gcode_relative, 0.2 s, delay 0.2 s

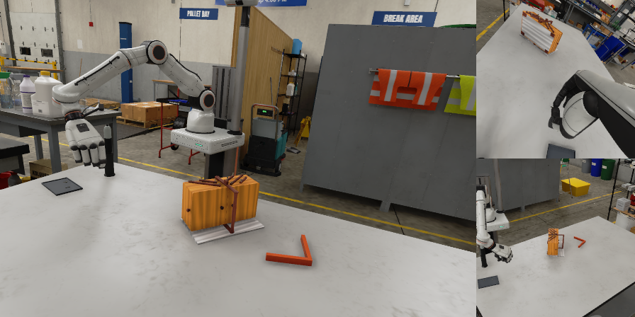R 667 20 105, -16 0 -99, 20 98 -3, 0, tips 24 56 155, 26 77 157, 9 62 101, -14 58 90, -30 56 81. Base. Camera 1208 1000 503, -81 -51 -30, -56 82 10

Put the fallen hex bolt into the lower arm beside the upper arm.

G91 G1 X11.6 Y-21.0 Z-8.6 A0.8 B0.8 C-8.6 S0.0
